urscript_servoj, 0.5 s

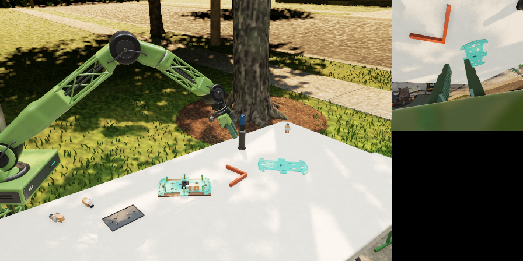R joints -18 51 78 -27 30 50, 1074 273 949, 46 -9 -88, 19 98 0, 29. Torso joints 632. Base. Camera 961 -1189 1641, -5 91 -41, 100 5 -2
servoj([-0.3135, 0.8852, 1.3625, -0.4708, 0.5158, 0.8762])
rq_move(183)
set_torso([0.632])
set_base([0.000, 0.000, 0.0000])

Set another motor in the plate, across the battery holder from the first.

servoj([-0.3147, 0.8859, 1.3621, -0.4722, 0.5167, 0.8781])
set_base([0.055, 0.042, 0.0206])
